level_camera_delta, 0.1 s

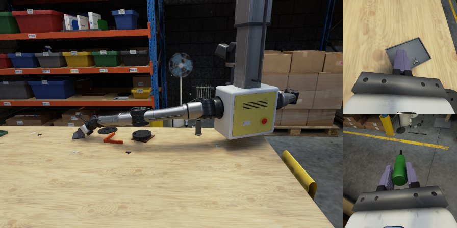R 542 438 1883, -33 44 83, 93 1 36, 30. L -631 548 1337, -83 53 20, 23 -1 97, 0. Base. Camera 583, -1 31 95, 100 3 0

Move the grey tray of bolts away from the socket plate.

R500499500501500500470 L501505500 B500500500
